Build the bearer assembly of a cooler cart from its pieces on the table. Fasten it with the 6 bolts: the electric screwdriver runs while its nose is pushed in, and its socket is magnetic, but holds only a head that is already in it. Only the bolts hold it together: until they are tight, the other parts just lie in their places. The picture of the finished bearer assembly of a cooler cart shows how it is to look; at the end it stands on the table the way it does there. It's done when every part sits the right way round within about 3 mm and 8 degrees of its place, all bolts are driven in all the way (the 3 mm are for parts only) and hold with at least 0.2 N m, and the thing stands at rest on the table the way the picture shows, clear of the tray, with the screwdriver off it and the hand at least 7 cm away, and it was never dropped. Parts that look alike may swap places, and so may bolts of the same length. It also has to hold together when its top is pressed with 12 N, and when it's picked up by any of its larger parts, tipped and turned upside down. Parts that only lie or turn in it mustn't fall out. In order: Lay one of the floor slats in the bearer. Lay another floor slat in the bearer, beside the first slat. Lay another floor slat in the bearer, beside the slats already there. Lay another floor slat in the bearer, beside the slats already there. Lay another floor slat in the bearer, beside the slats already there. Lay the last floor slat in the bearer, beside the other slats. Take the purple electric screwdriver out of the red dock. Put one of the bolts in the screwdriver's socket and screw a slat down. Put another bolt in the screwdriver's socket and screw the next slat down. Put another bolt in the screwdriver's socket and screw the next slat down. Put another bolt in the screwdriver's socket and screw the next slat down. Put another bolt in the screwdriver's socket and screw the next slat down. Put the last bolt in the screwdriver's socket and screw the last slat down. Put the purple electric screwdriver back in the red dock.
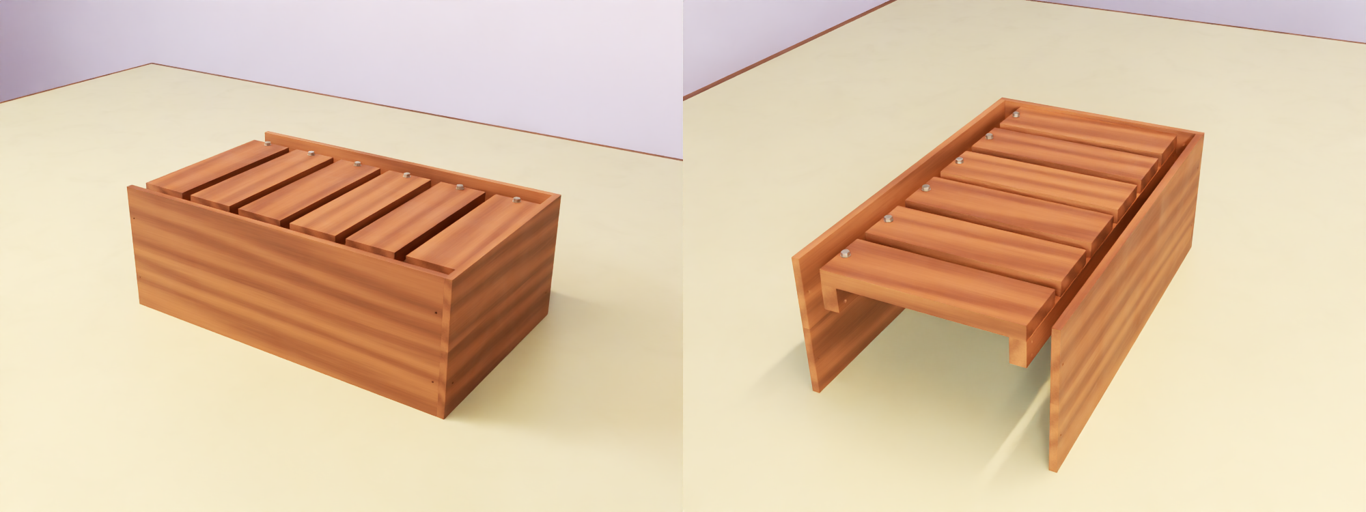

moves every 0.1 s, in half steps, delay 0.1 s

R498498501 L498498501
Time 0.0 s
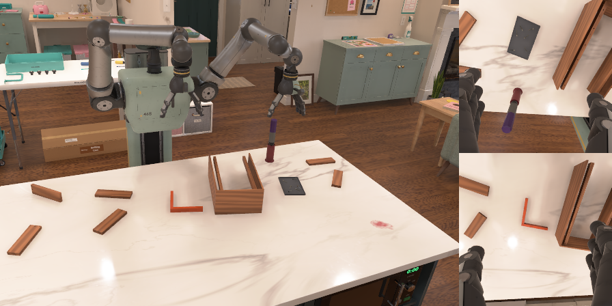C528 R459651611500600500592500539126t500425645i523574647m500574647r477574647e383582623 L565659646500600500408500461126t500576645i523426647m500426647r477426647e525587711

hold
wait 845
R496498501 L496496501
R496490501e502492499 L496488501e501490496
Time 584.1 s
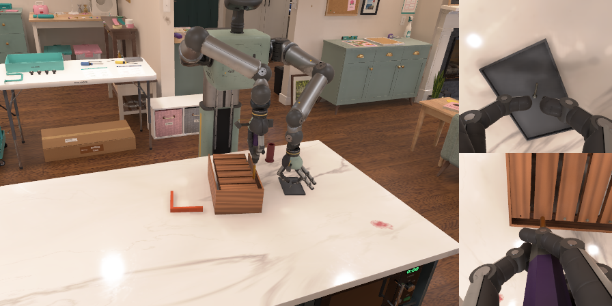C528 R534686603502600495472505596023t500490644i523491641m500531646r477491641e471587640 L579741637506600498408506539008t500514628i523398629m500488630r477398629e608627690

R497510503
hold
R499510504
hold
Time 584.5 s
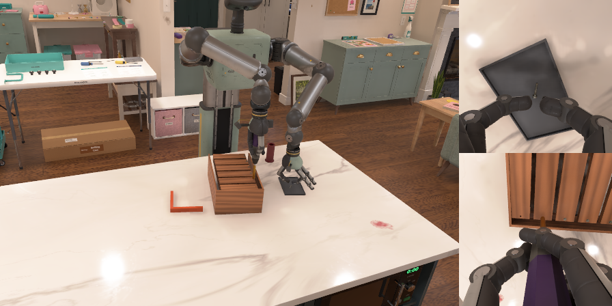C528 R534686603502600495472505596023t500490644i523491641m500531646r477491641e471587640 L579741637506600498408506539008t500514628i523398629m500488630r477398629e608627690

R499510504i500501500
R497512503
hold
hold
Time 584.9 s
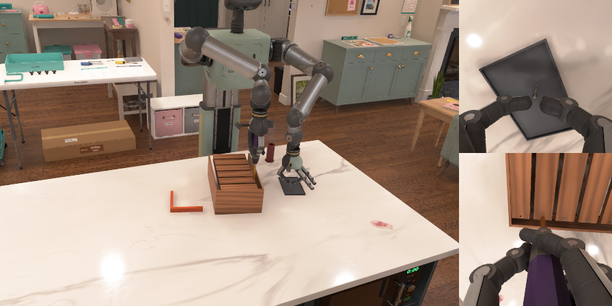C528 R535686603502600495472505596023t500490644i523491641m500531646r477491641e471587640 L579741637506600498408506539008t500514628i523398629m500488630r477398629e608627690

hold
R499512504
hold
hold
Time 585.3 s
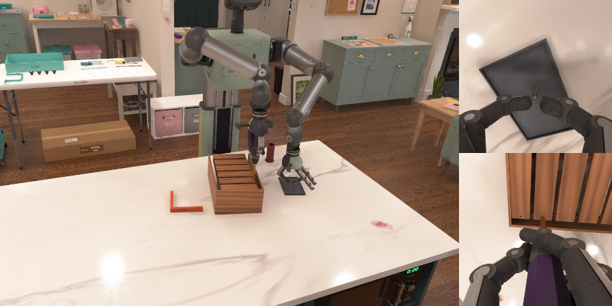C528 R535686603502600495472505596023t500490644i523491641m500531646r477491641e471587640 L579741637506600498408506539008t500514628i523398629m500488630r477398629e608627690

R497512503i500500501
hold
hold
hold
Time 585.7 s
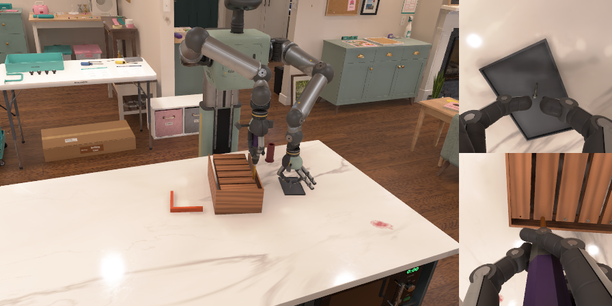C528 R534687603502600495472505596023t500490644i523492641m500531646r477491641e471587640 L579741637506600498408506539008t500514628i523398629m500488630r477398629e608627690

R499512504i500500499
hold
hold
R497512503
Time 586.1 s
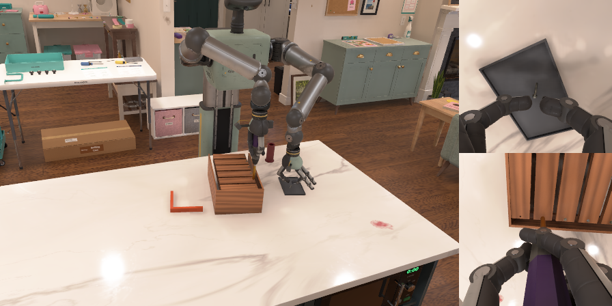C528 R535687603502600495472505596023t500490644i523491641m500531646r477491641e471588640 L579741637506600498408506539008t500514628i523398629m500488630r477398629e608627690

Ri500501501
hold
R499512504
hold
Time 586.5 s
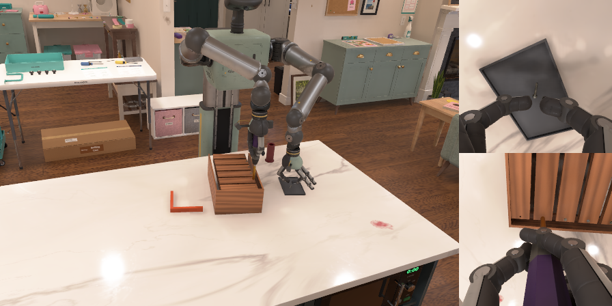C528 R534687603502600495472505596023t500490644i523492641m500531646r477491641e471588640 L579741637506600498408506539008t500514628i523398629m500488630r477398629e608627690

hold
R497512503
Ri500499500
R497512503
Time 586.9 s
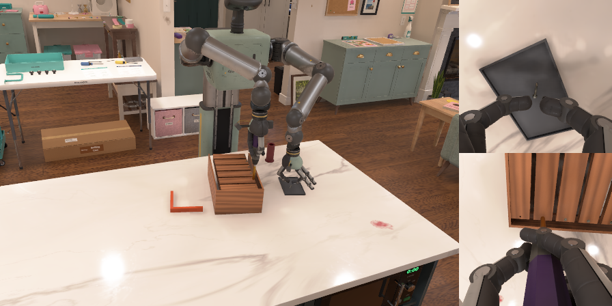C528 R535687603502600495472505596023t500490644i523492641m500531646r477491641e471588640 L579741637506600498408506539008t500514628i523398629m500488630r477398629e608627690

hold
R499512504
hold
R499512504
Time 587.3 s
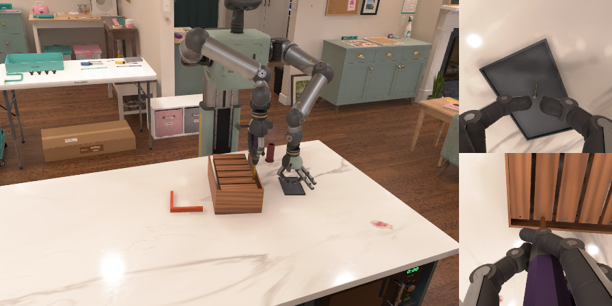C528 R535687603502600495472505596023t500490644i523491641m500531646r477491641e471588640 L579741637506600498408506539008t500514628i523398629m500488630r477398629e608627690

hold
R497512503
hold
hold
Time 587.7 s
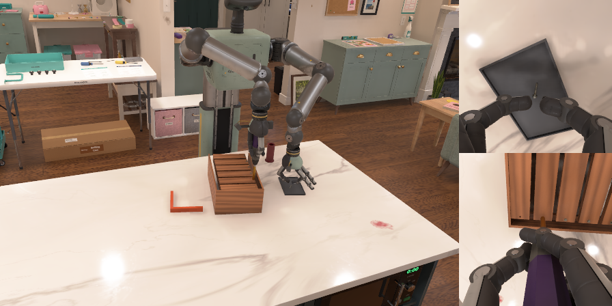C528 R535687603502600495472505596023t500490644i523491641m500531646r477491641e471588640 L579741637506600498408506539008t500514628i523398629m500488630r477398629e608627690

R499512504
hold
R499512504
hold
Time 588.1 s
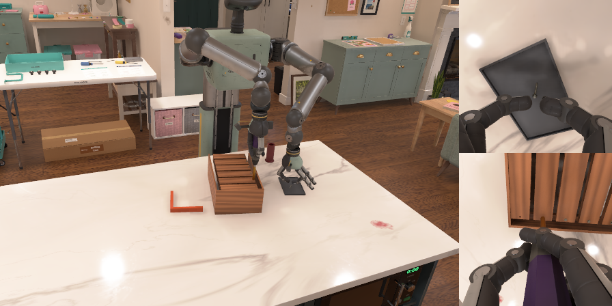C528 R535688603502600495472505596023t500490644i523491641m500531646r477491641e471588640 L579741637506600498408506539008t500514628i523398629m500488630r477398629e608627690

R497512503
hold
Ri500501500r500499499
hold
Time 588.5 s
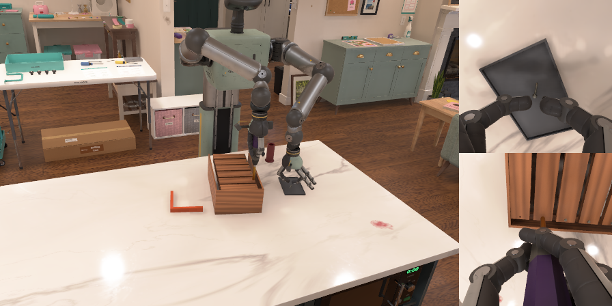C528 R535688603502600495472505596023t500490644i523491641m500531646r477491641e471588640 L579741637506600498408506539008t500514628i523398629m500488630r477398629e608627690

hold
hold
R499508504
R499502504r500501501
R499496504
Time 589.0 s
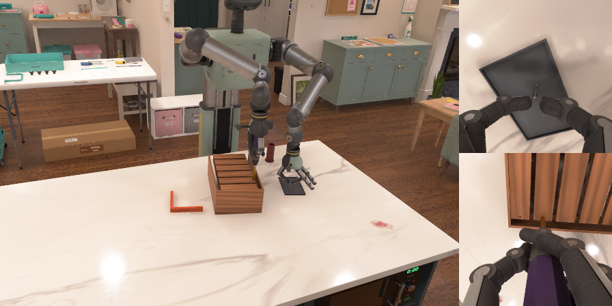C528 R535688603502600495472505596023t500490644i523491641m500531646r477491640e471588640 L579741637506600498408506539008t500514628i523398629m500488630r477398629e608627690

R496486505
R498472506
R499460504t500525485r500499499
R501458504
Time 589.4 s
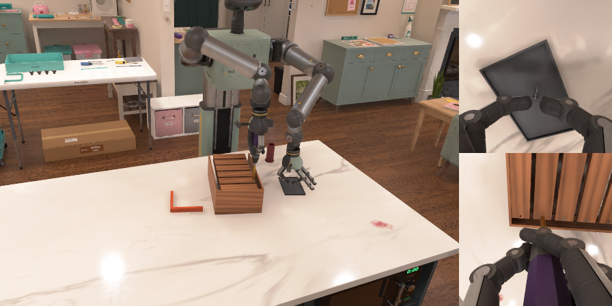C528 R534684603502600496472505596023t500490644i523491641m500531646r477491641e470587640 L580741636506600498408506539008t500514628i523398629m500488630r477398629e608627690

R501470504
R501482502
Rr500500501
hold
